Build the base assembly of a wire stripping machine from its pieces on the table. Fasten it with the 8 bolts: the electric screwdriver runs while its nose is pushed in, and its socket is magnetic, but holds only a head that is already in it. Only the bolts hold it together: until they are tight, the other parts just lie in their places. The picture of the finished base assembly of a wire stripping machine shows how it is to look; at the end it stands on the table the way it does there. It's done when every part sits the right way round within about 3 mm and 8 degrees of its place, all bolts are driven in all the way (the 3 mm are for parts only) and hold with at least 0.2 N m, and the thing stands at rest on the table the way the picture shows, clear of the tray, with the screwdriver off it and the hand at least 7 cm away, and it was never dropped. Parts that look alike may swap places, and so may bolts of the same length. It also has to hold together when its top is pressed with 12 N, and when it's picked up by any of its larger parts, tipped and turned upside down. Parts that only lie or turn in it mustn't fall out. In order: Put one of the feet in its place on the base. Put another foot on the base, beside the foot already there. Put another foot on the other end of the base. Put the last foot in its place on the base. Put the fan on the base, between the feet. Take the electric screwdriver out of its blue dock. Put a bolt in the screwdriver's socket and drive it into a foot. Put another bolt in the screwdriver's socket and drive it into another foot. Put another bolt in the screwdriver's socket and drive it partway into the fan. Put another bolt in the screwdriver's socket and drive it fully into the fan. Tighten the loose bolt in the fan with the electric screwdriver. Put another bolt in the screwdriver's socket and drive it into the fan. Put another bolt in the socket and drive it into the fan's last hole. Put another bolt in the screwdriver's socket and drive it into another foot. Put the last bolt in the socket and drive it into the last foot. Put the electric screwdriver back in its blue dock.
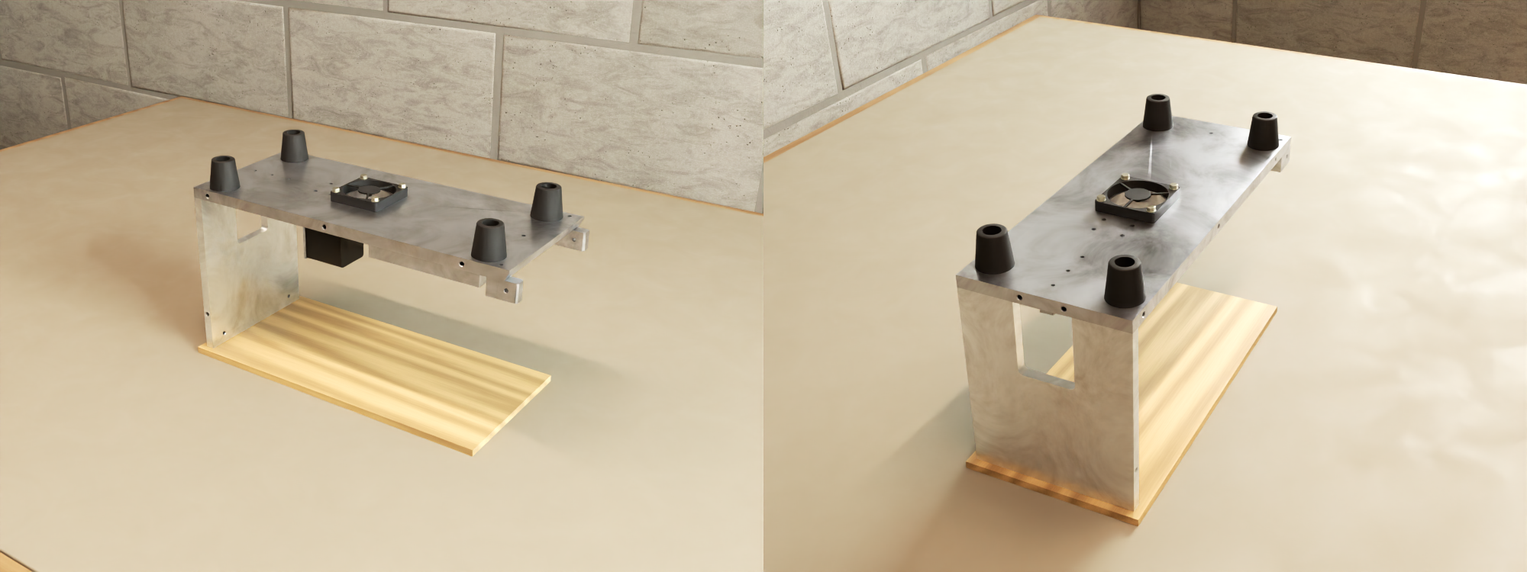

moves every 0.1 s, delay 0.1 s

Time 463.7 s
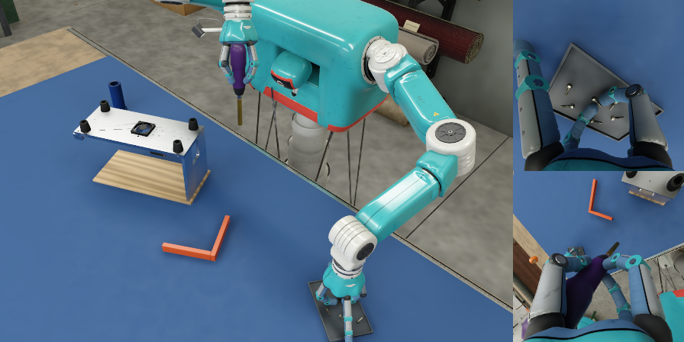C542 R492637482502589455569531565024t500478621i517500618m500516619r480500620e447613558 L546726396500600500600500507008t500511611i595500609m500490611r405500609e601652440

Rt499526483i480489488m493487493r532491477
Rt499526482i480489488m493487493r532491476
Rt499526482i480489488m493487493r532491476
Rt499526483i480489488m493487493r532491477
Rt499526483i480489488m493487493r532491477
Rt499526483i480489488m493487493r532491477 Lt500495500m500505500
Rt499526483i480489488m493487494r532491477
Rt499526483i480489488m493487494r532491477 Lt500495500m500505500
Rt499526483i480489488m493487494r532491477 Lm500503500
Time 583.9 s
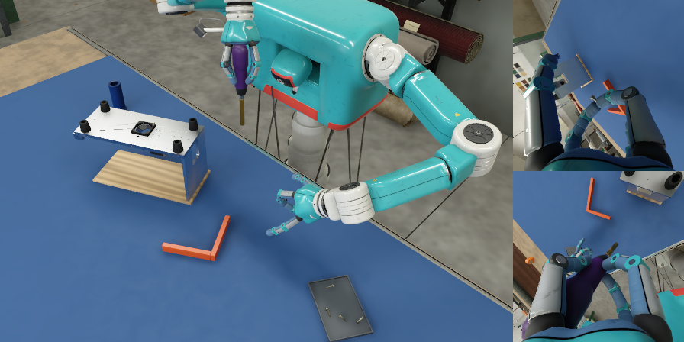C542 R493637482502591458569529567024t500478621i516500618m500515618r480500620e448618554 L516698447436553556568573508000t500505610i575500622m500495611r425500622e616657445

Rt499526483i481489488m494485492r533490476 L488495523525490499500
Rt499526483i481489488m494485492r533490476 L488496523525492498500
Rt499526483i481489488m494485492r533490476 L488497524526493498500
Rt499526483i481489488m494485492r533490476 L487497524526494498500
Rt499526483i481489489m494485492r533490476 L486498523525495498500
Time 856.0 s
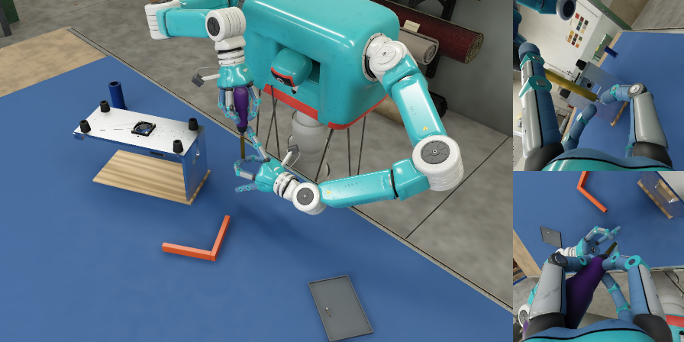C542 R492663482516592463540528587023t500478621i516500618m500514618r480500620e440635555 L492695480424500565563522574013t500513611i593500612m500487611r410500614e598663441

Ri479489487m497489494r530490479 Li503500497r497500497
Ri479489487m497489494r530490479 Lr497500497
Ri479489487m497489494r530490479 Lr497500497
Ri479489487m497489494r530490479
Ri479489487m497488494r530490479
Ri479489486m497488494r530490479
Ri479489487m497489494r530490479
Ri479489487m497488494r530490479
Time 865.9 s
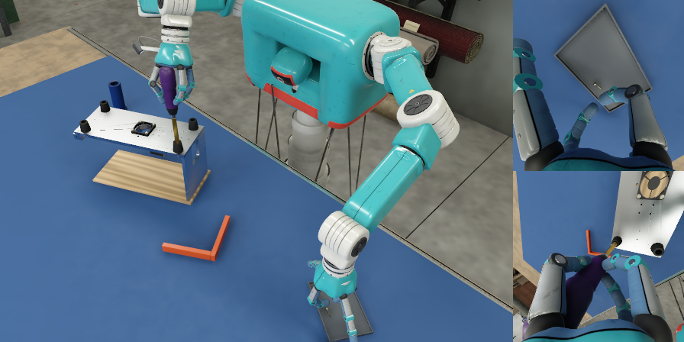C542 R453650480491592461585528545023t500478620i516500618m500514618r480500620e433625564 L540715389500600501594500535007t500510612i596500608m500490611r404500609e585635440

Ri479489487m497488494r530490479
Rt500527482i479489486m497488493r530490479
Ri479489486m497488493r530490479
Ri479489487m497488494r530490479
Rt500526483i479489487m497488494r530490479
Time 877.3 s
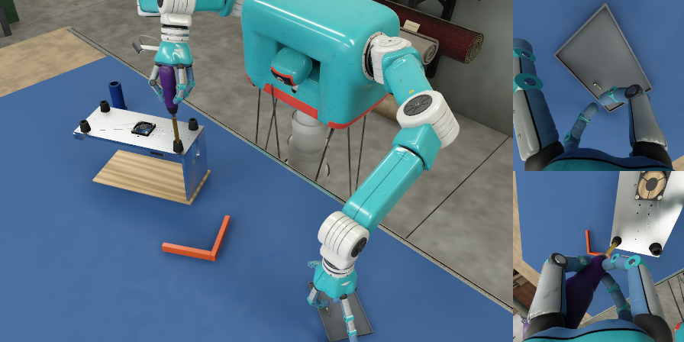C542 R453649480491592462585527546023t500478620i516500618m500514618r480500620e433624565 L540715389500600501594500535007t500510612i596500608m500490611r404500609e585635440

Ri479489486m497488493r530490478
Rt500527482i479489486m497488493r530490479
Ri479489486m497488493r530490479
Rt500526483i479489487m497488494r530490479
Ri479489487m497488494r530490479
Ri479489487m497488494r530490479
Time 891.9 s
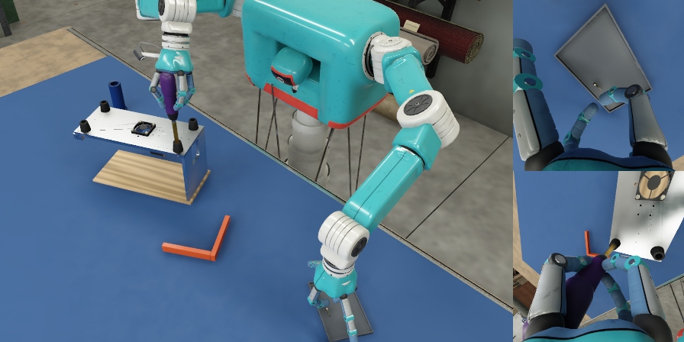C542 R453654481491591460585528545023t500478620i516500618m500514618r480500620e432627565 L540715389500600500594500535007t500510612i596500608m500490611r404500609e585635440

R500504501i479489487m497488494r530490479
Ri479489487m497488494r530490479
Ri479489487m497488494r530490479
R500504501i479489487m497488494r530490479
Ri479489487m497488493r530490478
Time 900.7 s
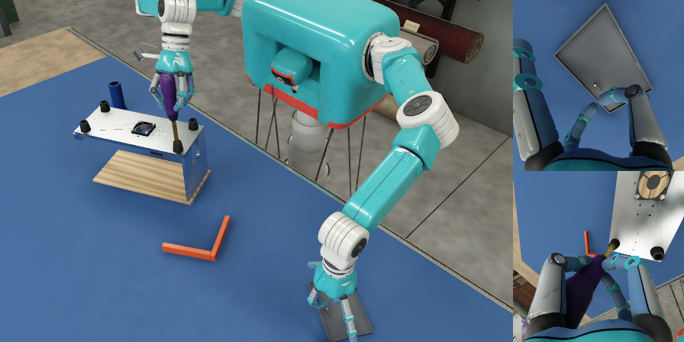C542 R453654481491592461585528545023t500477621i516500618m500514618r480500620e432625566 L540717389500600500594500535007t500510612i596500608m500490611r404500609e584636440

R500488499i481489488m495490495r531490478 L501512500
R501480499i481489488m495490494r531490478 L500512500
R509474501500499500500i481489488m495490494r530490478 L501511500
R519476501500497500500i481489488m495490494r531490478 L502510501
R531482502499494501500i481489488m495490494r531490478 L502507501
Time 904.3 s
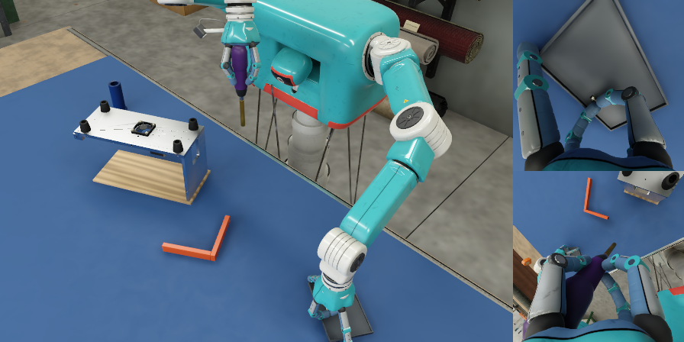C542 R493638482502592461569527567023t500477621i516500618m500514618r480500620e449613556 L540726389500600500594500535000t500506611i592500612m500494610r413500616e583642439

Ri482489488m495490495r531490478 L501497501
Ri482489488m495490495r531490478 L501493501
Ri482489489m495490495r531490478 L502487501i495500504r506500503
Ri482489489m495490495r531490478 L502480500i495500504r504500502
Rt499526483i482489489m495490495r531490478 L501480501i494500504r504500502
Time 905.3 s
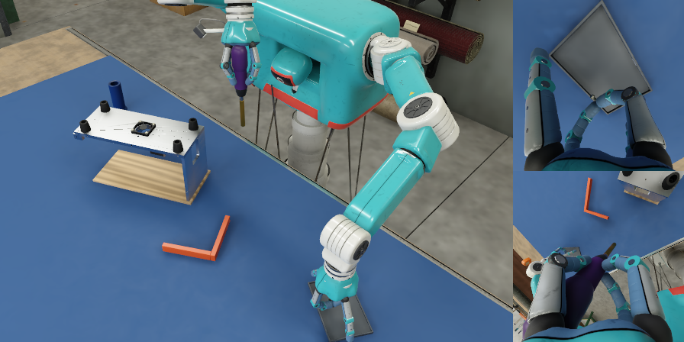C542 R493638481502592461569527567023t500477621i516500618m500514618r480500620e449613556 L541717389500600501594500535000t500506611i584500618m500494610r424500622e585636440

Rt499526483i482489489m495490495r531490478 Li501500500
Rt499526483i482489489m495490495r531490478
Rt499526483i482489489m495490495r531490478
Rt499526483i482489489m494490495r531490478
Rt499526483i482489489m494490495r531490478 L500498502
Rt499526483i482489489m494490495r531490478 L499494503500500501500
Rt499526483i482489489m494490495r531490478 L498490506501500502500
Rt499526483i482489489m494490495r531490478 L496488510503499503500
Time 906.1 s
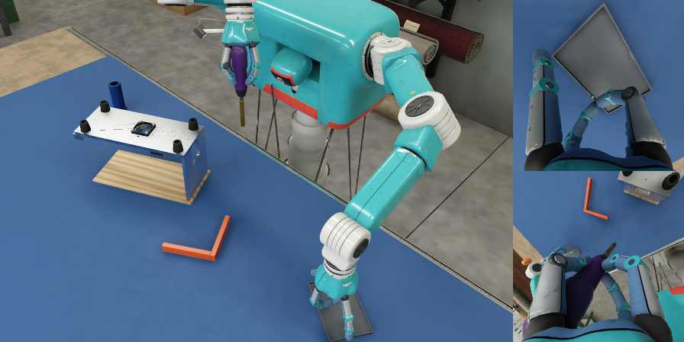C542 R493638481502592461569527567023t500477621i516500618m500514618r480500620e449613556 L540715390499600501594501535000t500506611i583500619m500494610r424500622e586635440

Rt499526483i482489489m494490495r531490478 L495486514505498505500
Rt499526483i482489489m494490495r531490478 L494484518507498508500
R501498501t499526483i482489489m494490495r531490478 L492483522508498509500
Rt499526483i482489489m494490495r531490478 L490484524509498510500
Rt499526483i482489489m494490495r531490478 L490487526510498511500
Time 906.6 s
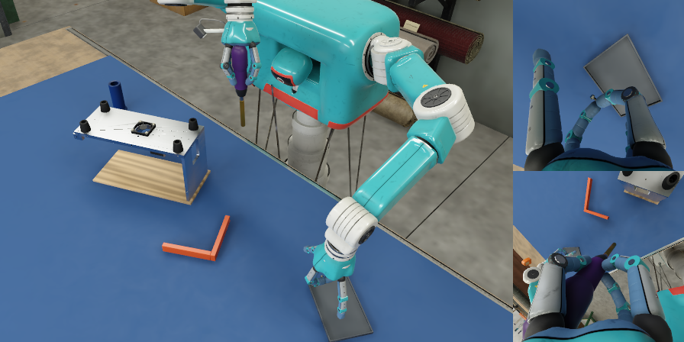C542 R493638481502592461569527567023t500477621i516500618m500514618r480500620e449613556 L535707401484598514592509539000t500505611i583500619m500494610r424500622e593631441

Rt499526483i482489489m494490495r531490478 L490490527511497512500
Rt499526483i482489489m494490495r531490478 L489491527511497512500
Rt499526483i482489489m494490495r531490478 L489492527511498511500
Rt499526483i482489489m494490495r531490478 L489492528511498511500
Rt499526483i482489489m494490495r531490478 L490493528511497511500
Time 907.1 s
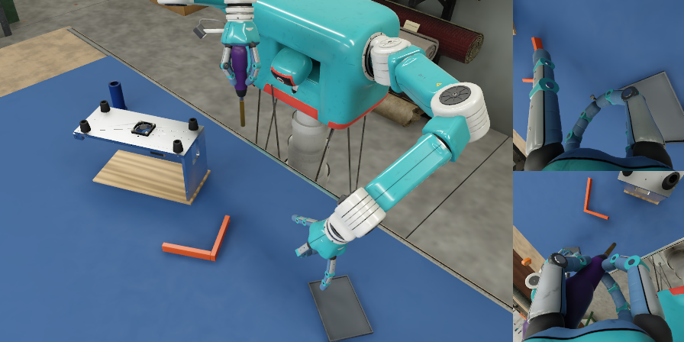C542 R493638481502592461569527567023t500477621i516500618m500514618r480500620e449613556 L529703416463587532587519546000t500505611i583500619m500494610r424500622e602632442

Rt499526483i482489489m494490495r531490478 L490494527511497511500
Rt499526483i482489489m494490495r531490478 L490494528511498511500m500510493
Rt499526483i482489489m494490495r531490478 L490494528511498511500
Rt499526483i482489489m494490495r531490478 L489494528511498511500
Rt499526483i482489489m494490495r531490478 L489494528511499511500
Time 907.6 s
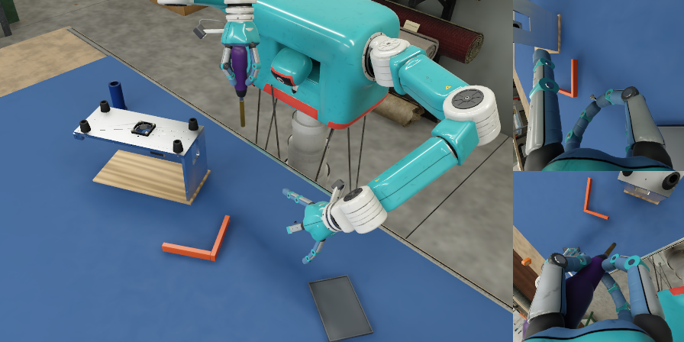C542 R493638481502592461569527567023t500477621i516500618m500514618r480500620e449613556 L522700432445569547580526555000t500506611i583500619m500495611r424500622e608635443

Rt499526483i482489489m494490495r531490478 L488495528512499510500
Rt499526483i482489489m494490495r531490478 L487495528512498510500e502506500
Rt499526483i482489489m494490495r531490478 L487495529511498511500
Rt499526483i482489489m494490495r531490478 L487495528511499511500
Rt499526483i482489489m494490495r531490478 L487496527512499510500
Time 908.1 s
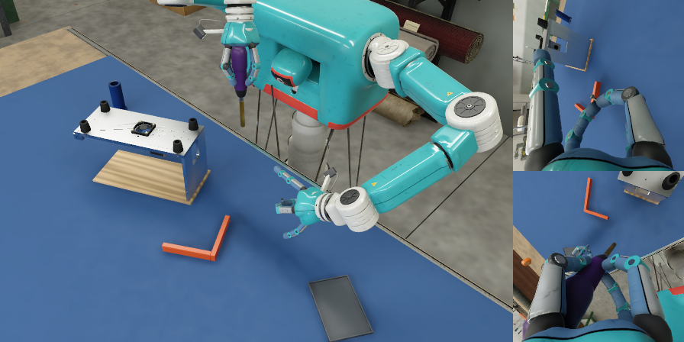C542 R493638481502592461569527567023t500477621i516500618m500514618r480500620e449613556 L515698447433545558573527563000t500505611i583500619m500495611r424500622e609639443

Rt499526483i482489489m494490495r531490478 L486496527512499510500
Rt499526483i482489489m494490495r531490478 L486495527512499510500
Rt499526483i482489489m494490495r531490478 L486495527512499510500
Rt499526483i482489489m494490495r531490478 L487496527511499510500t500494496
Rt499526483i482489489m494490495r531490478 L486497527511500510500
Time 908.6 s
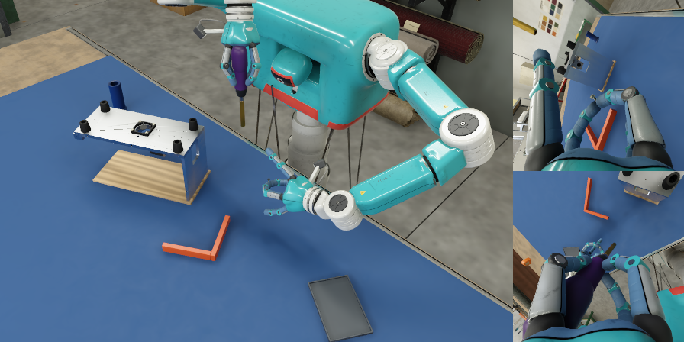C542 R493638481502592461569527567023t500477621i516500618m500514618r480500620e449613556 L507696462425518564567525570000t500505611i583500619m500495611r424500622e608649442

Rt499526483i482489489m494490495r531490478 L483498526510500509500
Rt499526483i482489489m494490495r531490478 L482498526508500507500m500510492
Rt499526483i482489489m494490495r531490478 L481497525505499505500
Rt499526483i482489489m494490495r531490478 L481498523503499503500
Rt499526483i482489489m494490495r531490478 L483499518502500501500
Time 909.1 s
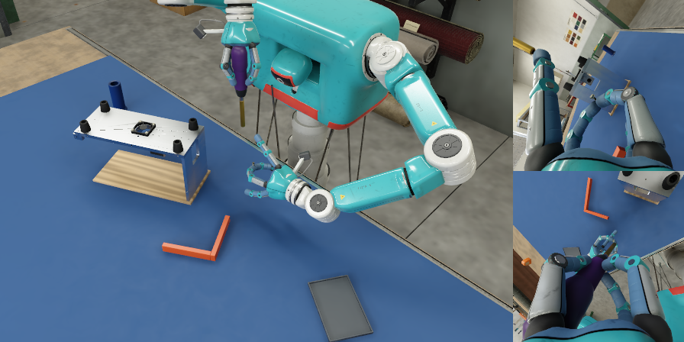C542 R493638481502592461569527567023t500477621i516500618m500514618r480500620e449613556 L496695476424500565563523574000t500505611i583500619m500495611r424500622e601661441

Rt499526483i482489489m494490495r531490478 L486498513
Rt499526483i482489489m494490495r531490478 L491498509
Rt499526483i482489489m494490495r531490478 L496499506
Rt499526483i482489489m494490495r531490478 L499498502
Rt499526483i482489489m494490495r531490478 L500498501
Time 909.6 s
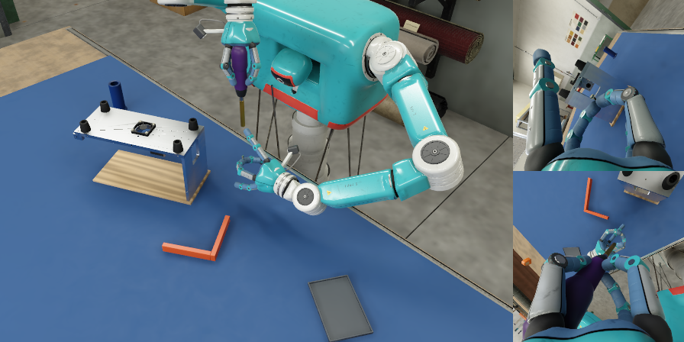C542 R493638481502592461569527567023t500477621i516500618m500514618r480500620e449613556 L492695480424500565563522574000t500505611i583500619m500495611r424500622e598663441

Rt499526483i482489489m494490495r531490478
Rt499526483i482489489m494490495r531490478
Rt499526483i482489489m494490495r531490478
Rt499526483i482489489m494490495r531490478
Rt499526483i482489489m494490495r531490478
Rt499526483i482489489m494490495r531490478
Rt499526483i482489489m493490495r531490478
Rt499526483i482489489m493490495r531490478
Rt499526483i482489489m493490495r531490478
Rt499526483i483489489m493490495r531490478
Rt499526483i483489489m493490495r531490478
Rt499526483i483489489m493490495r531490478 Lm500510491
Rt499526483i483489489m493490495r531490478
Rt499526483i483489489m493490495r531490478
Rt499526483i483489489m493490495r531490478
Rt499526483i483489489m493490495r531490478
Rt499526483i483489489m493490495r531490478
Rt499526483i483489489m493490495r531490478
Rt499526483i483489489m493490495r531490478
Rt499526483i483489489m493490495r531490478
Rt499526483i483489489m493490495r531490478
Rt499526483i483489489m493490495r531490478
Rt499526483i483489489m493490495r531490478
Rt499526483i483489489m493490495r531490478
Rt499526483i483489489m493490495r531490478
Rt499526483i483489489m493490495r531490478
Rt499526483i483489489m493490495r531490478 Lt500495496
Ri483489489m493490495r531490478
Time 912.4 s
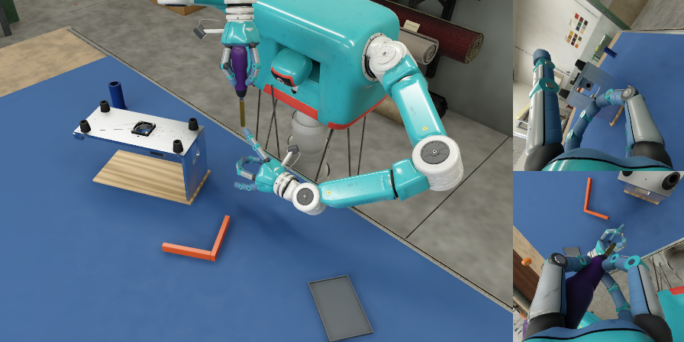C542 R493638481502592461569527567023t500477621i516500618m500514618r480500620e449613556 L492695480424500565563522574000t500505611i583500619m500495611r424500622e597663441

Ri483489489m493490495r531490478
Ri483489489m493490495r531490478
Ri483489489m493490495r531490478
Rt499526483i483489490m493490495r531490478
Rt499526483i483489490m493491495r531490478
Ri483489489m493491495r531490478
Ri483489489m493491495r531490478
Rt499526482i483489489m493491495r531490478
Rt499526482i483489489m493491495r531490478
Rt499526483i483489490m493491495r531490478
Rt499526483i483489489m493491495r531490478
Rt499526483i483489489m493491495r531490478
Rt499526483i483489489m493491495r531490478
Rt499526483i483489490m493491495r531490478
Rt499526483i483489490m493491495r531490478
Rt499526483i483489490m493491495r531490478
Rt499526483i483489490m493491495r531490478
Rt499526483i483489490m493491495r531490478
Rt499526483i483489490m493491495r531490478
Rt499526483i483489490m493491495r531490478
Rt499526483i483489490m493491495r531490478
Rt499526483i483489490m493491495r531490478
Rt499526483i483489490m493491495r531490478
Rt499526483i483489490m493491495r531490478
Rt499526483i483489490m493491495r531490478
Rt499526483i483489490m492491495r531490478
Rt499526483i483489490m492491495r531490478
Rt499526483i483489490m492491495r531490478
Rt499526483i483489490m492491495r531490478
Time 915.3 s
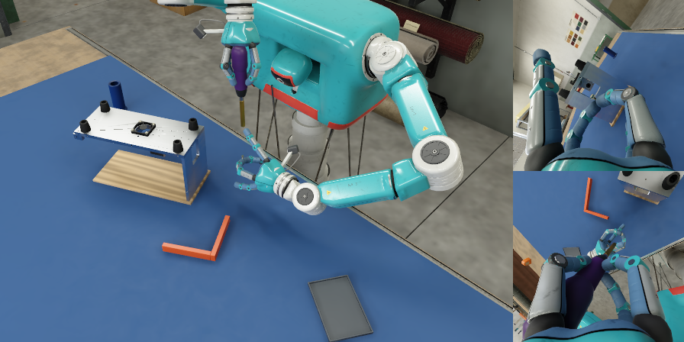C542 R493638481502592461569527567023t500477621i516500618m500514618r480500620e449613556 L492695480424500565563522574000t500505611i583500619m500495611r424500622e597663441

Rt499526483i483489490m492491495r531490478
R501498501t499526483i483489490m492491495r531490478
R501501502500498500500t499526483i483489490m492491495r531490478
R501506502500496500500t499526483i483489490m492491495r531490478
R500512502499495501500t499526483i483489490m492491495r531490478
R500517502499493501500t499526483i483489490m492491495r531490478
R500522502500491501500t499526483i483489490m492491495r531490478
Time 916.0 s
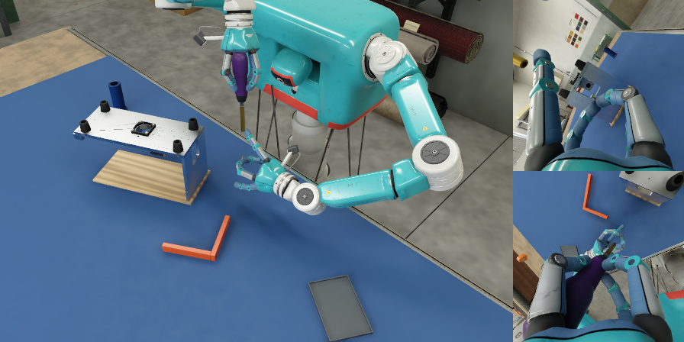C542 R493644482504592461563528572023t500477621i516500618m500514618r480500620e446617556 L492695480424500565563522574000t500505611i583500619m500495611r424500622e597663441

R500523501500490501500t499526483i483489490m492491495r531490478
R500521502500491501500t499526483i483489490m492491495r531490478
R500516502500493501500t499526483i483489490m492491496r531490479
R501510501499495501500t499526483i483489490m492491495r531490478
R502506500499497500500t499526483i483489490m492491496r531490478
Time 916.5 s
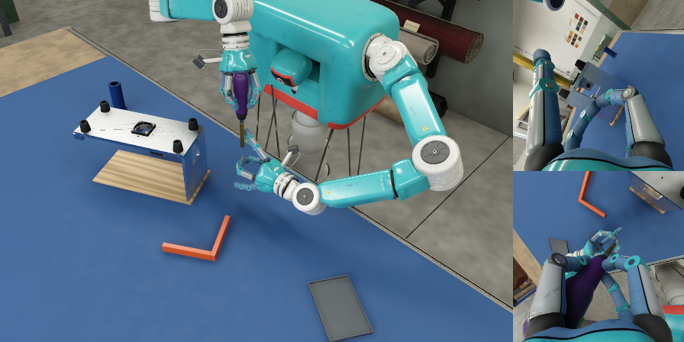C542 R492655482509592461551529581023t500477621i516500618m500514618r480500620e443625556 L492695480424500565563522574000t500505611i583500619m500495611r424500622e598663441

R501502501500498500500t499526483i483489490m492491496r531490478
Rt499526483i483489490m492491496r531490478
Rt499526483i483489490m492491495r531490478
Rt499526483i483489490m492491495r531490478
Rt499526483i483489490m492491495r531490478
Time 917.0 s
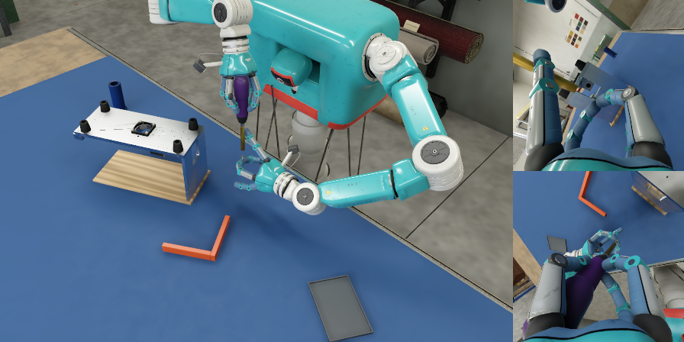C542 R492656482509592462549529582023t500477621i516500618m500514618r480500620e442625556 L492695480424500565563522574000t500505611i583500619m500495611r424500622e598663441

Rt499526483i484489490m492491495r531490478
Rt499526483i484489490m492491496r531490478
Rt499526483i484489490m492491496r531490478
Rt499526483i484489490m492491496r531490478
Rt499526483i484489490m492491495r531490478
Rt499526483i484489490m492491495r531490478
Rt499526483i484489490m492491495r531490478
Rt499526483i484489490m492491496r531490478
Rt499526483i484489490m492491496r531490478
Rt499526483i484489490m492491495r531490478
Rt499526483i484489490m492491495r531490478
Rt499526483i484489490m492491495r531490478
Rt499526483i484489490m492491495r531490478
Rt499526483i484489490m492491496r531490478
Rt499526483i484489490m492491496r531490478
Rt499526483i484489490m492491495r531490478
Rt499526483i484489490m492491495r531490478
Rt499526483i484489490m492491495r531490478
Rt499526483i484489490m492491495r531490478
Rt499526483i484489490m492491495r531490478
Rt499526483i484489490m492491495r531490478
Rt499526483i484489490m492491495r531490478
Rt499526483i484489490m492491496r531490478
Rt499526483i484489491m492491496r531490478
Rt499526483i484489490m492491495r531490478
Rt499526483i484489490m492491495r531490478
Rt499526483i484489490m492491495r531490478
Rt499526483i484489491m491491496r531490478
Rt499526483i484489491m491491496r531490478
Rt499526483i484489490m491491495r531490478
Rt499526483i484489490m491491495r531490478
Rt499526483i484489490m491491495r531490478
Rt499526483i484489491m491491496r531490478
Rt499526483i484489491m491491496r531490478 Lm500511491
Rt499526483i484489491m491491496r531490478
Rt499526483i484489490m491491495r531490478
Rt499526483i484489490m491491495r531490478
Rt499526483i484489490m491491495r531490478
Rt499526483i484489491m491491496r531490478
Rt499526483i484489491m491491496r531490478
Rt499526483i484489491m491491496r531490478
Rt499526483i484489490m491491495r531490478
Rt499526483i484489490m491491495r531490478
Rt499526483i484489490m491491495r531490478
Rt499526483i484489491m491491496r531490478
Rt499526483i484489491m491491496r531490478
Rt499526483i484489491m491491496r531490478
R501499501t499526483i484489490m491491495r531490478
R500502502t499526483i484489490m491491495r531490478
R500505502t499526483i484489490m491491495r531490477
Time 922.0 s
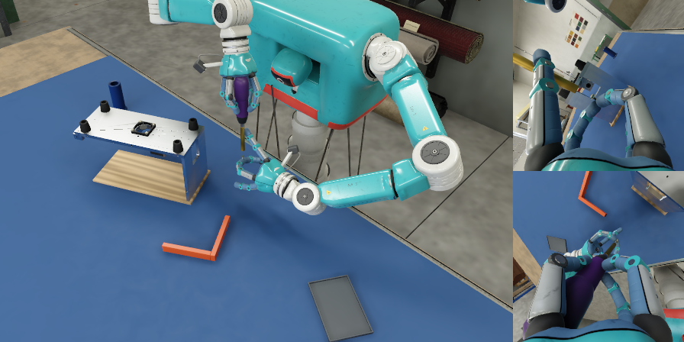C542 R493657482509592462549529582023t500477621i516500618m500514618r480500620e442626556 L492695480424500565563522574000t500505611i583500619m500495611r424500622e597663441

R499506502t499526483i484489491m491491496r531490478
R499504501t499526483i484489491m491491496r531490478
R500502501t499526483i484489491m491491496r531490478
R501501501t499526483i484489490m491491495r531490478
R501501501t499526483i484489490m491491495r531490477
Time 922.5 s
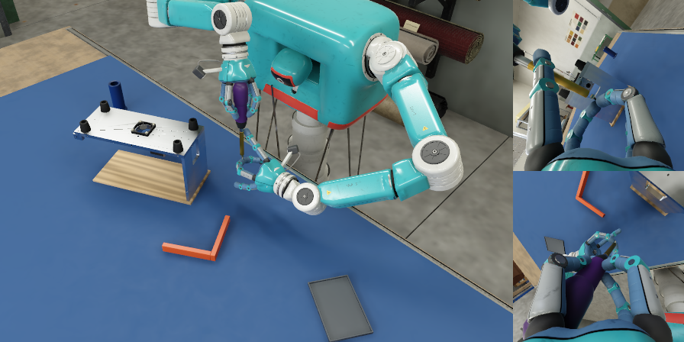C542 R492661482509592462549529582023t500477621i516500618m500514618r480500620e441628556 L492695480424500565563522574000t500505611i583500619m500495611r424500622e597663441

R501500502t499526483i484489490m491491495r531490477
Rt499526483i484489491m491491496r531490478 Lm500511490
R501498502t499526483i484489490m491491495r531490478
Rt499526483i484489491m491491496r531490478
Rt499526483i484489491m491491496r531490478 Lt500493494m500508494
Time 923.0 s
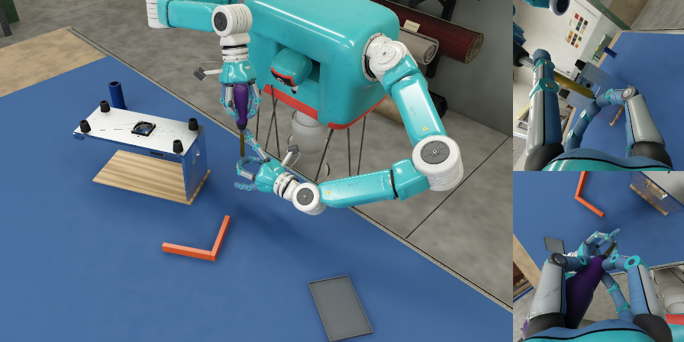C542 R492662483509592462549529582023t500477621i516500618m500514618r480500620e441629556 L492695480424500565563522574000t500505610i583500619m500496609r424500622e597663441

R501497501t499526483i484489491m491491496r531490478 Lt500494496
Rt499526483i484489491m491491495r531490478
Rt499526483i484489490m491491495r531490477
R501498501t499526483i484489491m491491495r531490478 Lm500508494
Rt499526483i484489490m491491495r531490478
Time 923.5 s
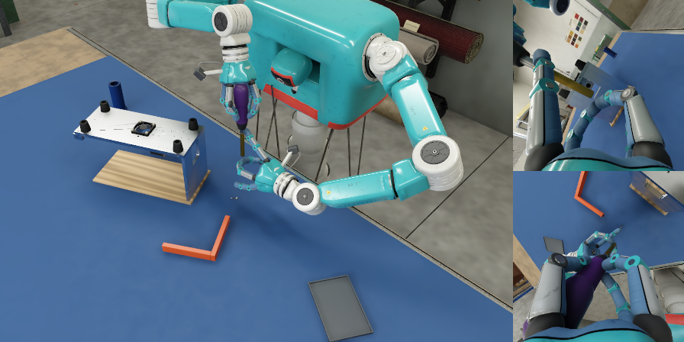C542 R492662483509592462549529582023t500477621i516500618m500514618r480500620e441628556 L492695480424500565563522574000t500504610i583500619m500496610r424500622e597663441

R501498500t499526483i484489491m491491496r531490478
R501498500t499526483i484489491m491491496r531490478
Rt499526483i484489491m491491496r531490478
Rt499526483i485489491m491491495r531490478
Rt499526483i485489491m491491495r531490478
Rt499526483i485489491m491491495r531490478
Rt499526483i485489490m491491495r531490477
Rt499526483i485489490m491491495r531490477
Rt499526483i485489491m491491495r531490478
Rt499526483i485489491m491491495r532490477
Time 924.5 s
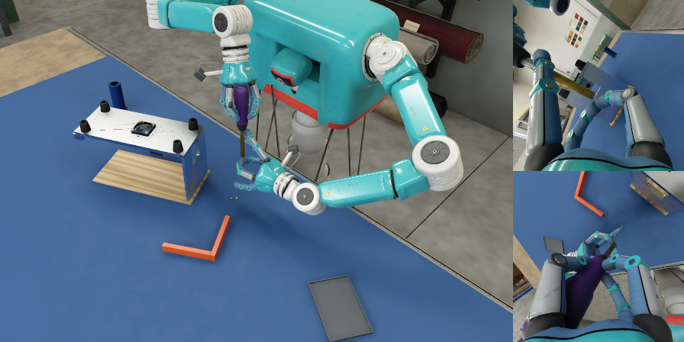C542 R492662483509592462549529582023t500477621i516500618m500514618r480500620e441629556 L492695480424500565563522574000t500504610i583500619m500496610r424500622e597663441

Rt499526483i485489491m491491495r532490476
Rt499526483i485489491m491491496r532490477
Rt499525483i485489491m491491495r532490477
Rt499525483i485489491m491491495r532490477
Rt499526483i485489491m491491496r532490477
Rt499526483i485489491m491491496r532490477
Rt499526483i485489491m491491496r532490477
Rt499526483i485489491m491491495r532490476
Rt499525483i485489491m491491495r532490476
Rt499525483i485489491m491491495r532490476
Rt499526483i485489491m491491496r532490477
Rt499526483i485489491m491491496r532490477
Rt499526483i485489491m491491495r532490476
Rt499526483i485489491m490491495r532490476
Rt499526483i485489491m490491495r532490476
Rt499525483i485489491m490491495r532490476
Rt499526483i485489491m490491495r532490476
Rt499526483i485489491m490491496r532490477
Rt499526483i485489491m490491496r532490477
Rt499526483i485489491m490491495r532490476
Rt499526483i485489491m490491495r532490476
Rt499526483i485489491m490491495r532490476
Rt499526483i485489491m490491495r532490476
Rt499526483i485489491m490491495r532490476
Rt499526483i485489491m490491495r532490476
Rt499526483i485489491m490491496r532490477
Rt499526483i485489491m490491496r532490477
Rt499526483i485488491m490491495r532490476
Rt499526483i485488491m490491495r532490476
Rt499526483i485488491m490491495r532490476
Rt499526483i485488491m490491495r532490476
Rt499526483i485488491m490491495r532490476
Rt499526483i485488491m490491495r532490476
Rt499526483i485488491m490491495r532490476
Rt499526483i485488491m490491495r532490476
Rt499526483i485488491m490491495r532490476
Rt499526483i485488491m490491496r532490477
Rt499526483i485488491m490491496r532490477
Rt499526483i485488491m490491495r532490476
Rt499526483i485488491m490491495r532490476
Rt499526483i485488491m490491495r532490476
Rt499526483i485488491m490491495r532490476
Rt499526483i485488491m490491495r532490476
Rt499526483i485488492m490491496r532490477
Rt499526483i485488492m490491496r532490477
Rt499526483i485488491m490491495r532490476
Rt499526483i485488491m490491495r532490476
Rt499526483i485488491m490491495r532490476
Rt499526483i485488491m490491495r532490476
Rt499526483i485488491m490491495r532490476
Rt499526483i485488491m490491495r532490476
Rt499526483i485488491m490491495r532490476
Rt499526483i485488491m490491496r532490476
Rt499526483i485488491m490491496r532490476
Rt499526483i485488491m490491495r532490476
Rt499526483i485488491m490491495r532490476
Rt499526483i485488491m490491495r532490476
Rt499526483i485488491m490491495r532490476
Rt499526483i485488491m490491495r532490476
Rt499526483i485488491m490491496r532490476
Rt499526483i485488491m490491496r532490476
Rt499526483i485488491m490491495r532490476
Rt499526483i485488491m490491495r532490476
Rt499526483i485488491m490491495r532490476
Rt499526483i485488491m490491495r532490476
Rt499526483i485488491m490491495r532490476
Rt499526483i485488491m490491496r532490476
Rt499526483i485488491m490491496r532490476
Rt499526483i485488491m490491496r532490476
Rt499526483i485488491m490491495r532490476
Rt499526483i485488491m490491495r532490476
Rt499526483i485488491m490491495r532490476
Rt499526483i485488491m490491495r532490476
Rt499526483i485488491m490491495r532490476
Rt499526483i485488491m490491496r532490476
Rt499526483i485488491m490491496r532490476
Rt499526483i485488491m490491496r532490476
Rt499526483i485488491m490491495r532490476
Rt499526483i485488491m490491495r532490476
Rt499526483i485488492m490491496r532490476
Rt499526483i485488492m490491496r532490476
Rt499526483i485488491m490491495r532490476
Rt499526483i485488491m490491495r532490476
Rt499526483i485488491m490491495r532490476
Rt499526483i485488492m490491496r532490476
Rt499526483i485488492m490491496r532490476
Rt499526483i485488492m490491496r532490476
Rt499526483i485488491m490491495r532490476
Rt499526483i485488491m490491495r532490476
Rt499526483i485488491m490491495r532490476
Rt499526483i485488492m490491496r532490476
Rt499526483i485488492m490491496r532490476
Rt499526483i485488492m490491496r532490476
Rt499526483i485488491m490491495r532490476
R499494503500501500500t499526483i485488491m490491495r532490476
R498490505t499526483i485488491m490491495r532491476
R494485509500503500500t499526483i485488492m490491496r532491476
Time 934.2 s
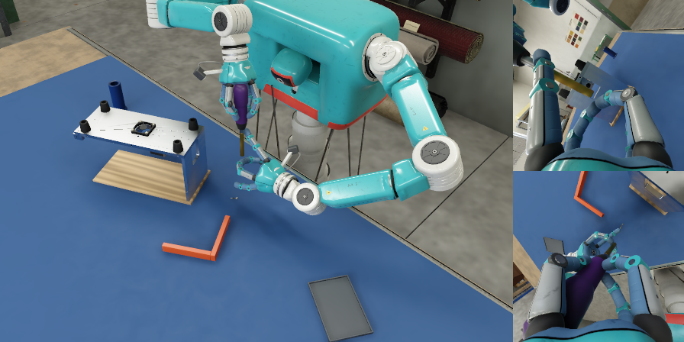C542 R492661483509592462550529581023t500477621i516500618m500514618r480500620e440628557 L492695480424500565563522574000t500504610i583500619m500496610r424500622e597663441

R490481513501506500500t499526483i485488492m490491496r532490476
R484477519501508500500t499526483i485488492m490491496r532490476
R479475524501510500500t499526483i485488491m490491495r532490476
R476475529501512500500t499526483i485488491m490491495r532491476 Lt500497497i504500497m500505495r496500499
R475477531501514500500t499526483i485488491m490491495r532491476 Lt500503500i507500495m500498499r487500493
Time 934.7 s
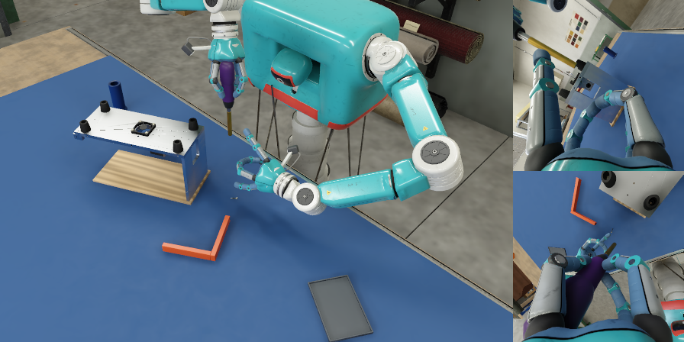C542 R482650494503593462563528572023t500477621i516500618m500514618r480500620e434621566 L492695480424500565563522574000t500504610i583500619m500496610r423500621e597663441

R473480531501515500500t499526483i485488492m490491496r532491476 Lt500508501i512500491m500492501r482500488
R472481532501514500500t499526483i485488492m490491496r532491476 Lt500509501m500491502r485500490
R472483533501514501500t499526483i485488492m490491496r532491476 L501498499i507500494r490500493
R472485533501515501500t499526483i485488491m490491495r532491475 L503498498i503500497r495500496
R471487533500515500500t499526483i485488491m490491495r533491475 L507498495499500500500i503500497
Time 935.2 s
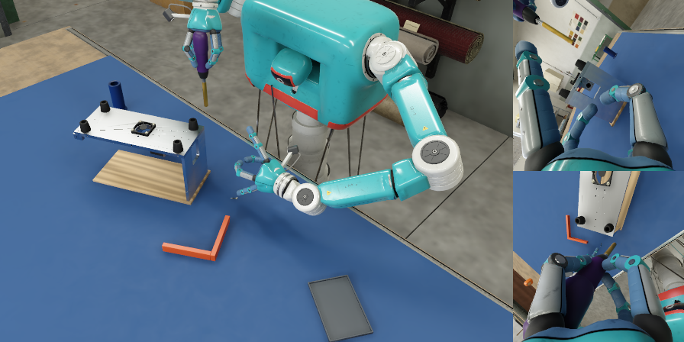C542 R466641512492593464581527552023t500477621i516500618m500514618r480500620e425616582 L492695480424500565563522574013t500513611i594500611m500487611r404500609e598663441

R470490533500514500500t499526483i485488491m490491495r532491476 L510499492498500500500t500499500m500501500
R470492534500514501500t499526483i485488492m490491496r532491476 L511499491495500500500t500498499i501500499m500504498r500500499
R470494533499514501500t499526483i485488492m490491496r532491476 L511500490492501500500t500496498i496500503m500507496r501500501
R471497533499513501500t499526483i485488492m490491496r532491476 L509502491486502500500t500499500i501500500m500500501r498500498
R472501532500512500500t499526483i484488492m490491496r532491476 L506503492481502500500m500498501
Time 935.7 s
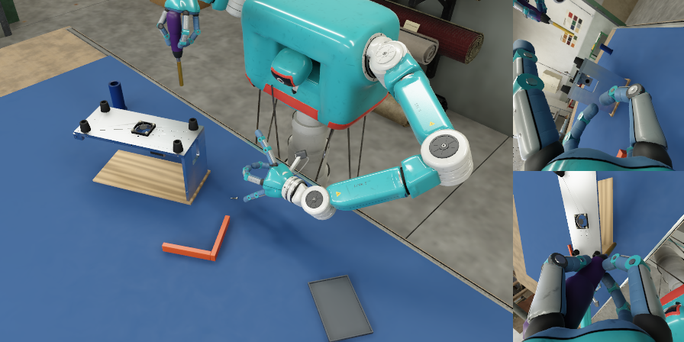C542 R449639531482592466592529528023t500477621i516500618m500514618r480500620e418615602 L497696474425509566564532569006t500510610i594500610m500491609r406500611e602658441

R476504527500510500500t499526483i484488492m490491496r532491476 L502503495477503499500m500497502
R482505520499508501500t499526482i484488491m490491495r532491475 L499503499474505499500t500501501
R489505513499506501500t499526482i484488491m490491495r532491475 L495504502473507499500r497500497
R495504508500503500500t499526483i484488491m490491495r532491476 L493504502473508498500
R498502504t499526483i484488491m490491495r532490476 L493504503473509498500
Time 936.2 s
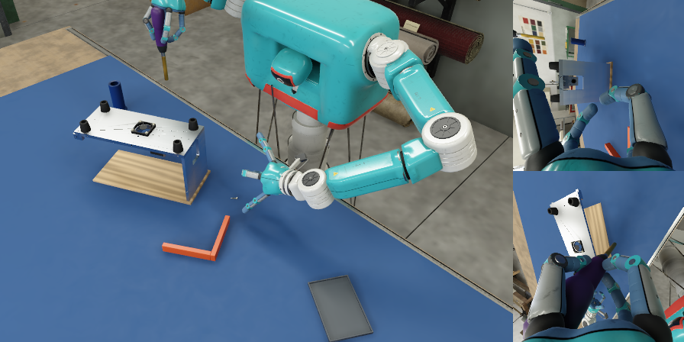C542 R440642540477592468595529515023t500477621i516500618m500514618r480500620e416618615 L496700473432541561571558540010t500512611i597500608m500489611r406500610e597645440

R500499502t499526483i484488491m490491496r532491476 L493504503473510498500r498500498
Rt499526482i484488491m490491495r532491476 L493504503474511497500
R501497501t499526482i484488491m490491495r532491476 L492504503475513496500
Rt499526483i484488491m490491495r532491476 L493504503476514495500
Rt499526483i484488491m490491496r532491476 L494504503476515495500
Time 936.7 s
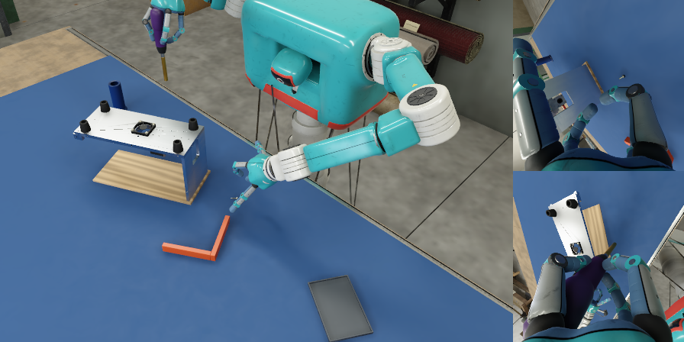C542 R439643541477592468595529515023t500477621i516500618m500514618r480500620e415618615 L492705474448571547577563492010t500512611i597500608m500489611r406500611e581628441

Rt499526483i484488491m490491496r532491476 L494504504477516494500
Rt499526482i484488491m490491495r532491476 L493504505478517493500r498500498
Rt499526482i484488491m490491495r532491476 L493504504479518493500
Rt499526482i484488491m490491495r532491476 L494505503481519492500
Rt499526483i484488491m490491496r532491476 L494506503482520491500
